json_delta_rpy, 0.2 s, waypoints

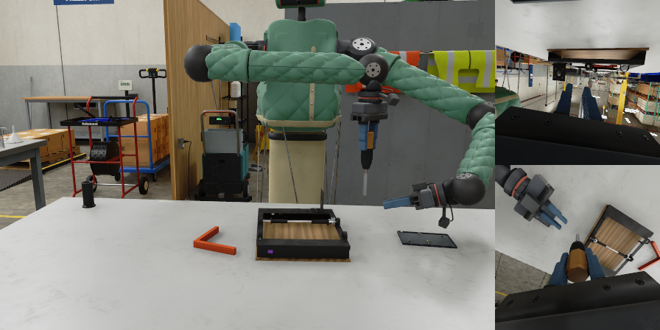R 716 187 288, 0 0 -100, 70 -72 0, 31. L 717 255 115, -26 -91 -31, 94 -31 14, 20. Camera 1870 -37 475, -97 -10 -21, -10 99 0

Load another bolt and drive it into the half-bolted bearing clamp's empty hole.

{"right": {"position": {"x": 15.2, "y": -47.9, "z": 3.5}, "rotation": {"roll": 0.0, "pitch": -0.4, "yaw": -6.5}, "grip": 0.19}, "left": {"position": {"x": -0.8, "y": 16.2, "z": 2.1}, "rotation": {"roll": 5.6, "pitch": -15.8, "yaw": -6.3}, "grip": 0.23}}
